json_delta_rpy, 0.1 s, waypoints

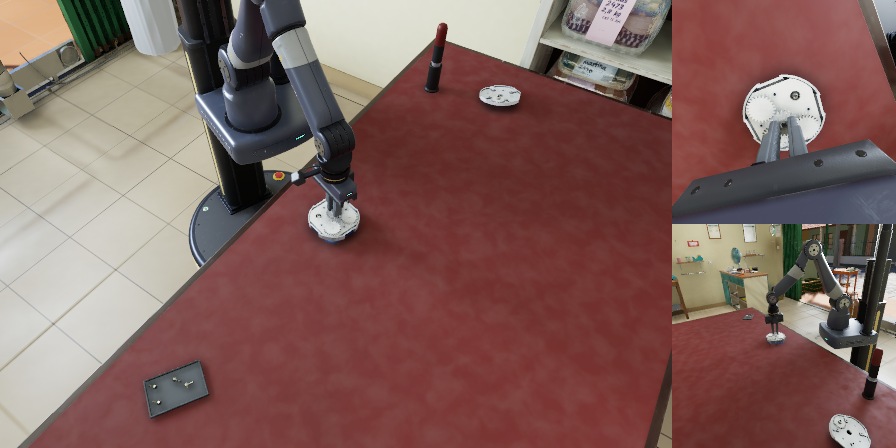R 491 1 61, -2 1 -100, -100 -5 2, 13. Base. Camera 1134 -415 966, -52 34 -78, 55 84 0

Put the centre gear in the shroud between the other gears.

{"arm": {"position": {"x": -1.3, "y": -0.4, "z": -5.3}, "rotation": {"roll": -0.1, "pitch": -0.1, "yaw": -0.2}, "grip": 0.00}}
